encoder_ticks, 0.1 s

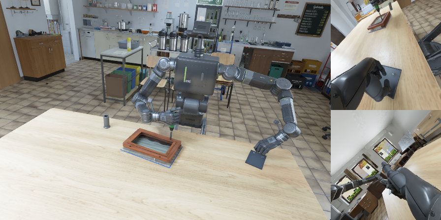R joints 14 31 -27 103 129 -59 -2, 327 -28 226, -60 80 5, 79 58 18, 0, tips 66 95 79, 22 37 66, 5 33 62, -11 31 61, -27 35 68. L joints 25 84 -55 80 134 -63 -91, 293 478 35, -18 -8 -98, -40 92 0, 4, tips 18 -33 107, 18 -61 108, 6 -43 74, -10 -40 66, -22 -39 60. Torso joints 310. Base. Camera 1392 79 779, -87 -17 -45, -23 97 7
2206,2402,1742,3217,3515,1373,2026,0,66,95,79,22,37,66,5,33,62,-11,31,61,-27,35,68,2329,3002,1419,2957,3568,1331,1008,4,18,-33,107,18,-61,108,6,-43,74,-10,-40,66,-22,-39,60,310,0,0,2048

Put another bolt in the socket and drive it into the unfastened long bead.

2199,2396,1742,3209,3521,1370,2024,0,64,96,80,22,39,63,5,37,56,-12,34,56,-27,36,64,2284,3058,1404,3028,3647,1457,1049,4,18,-33,107,18,-61,108,6,-43,74,-10,-41,66,-22,-39,60,310,0,0,2048
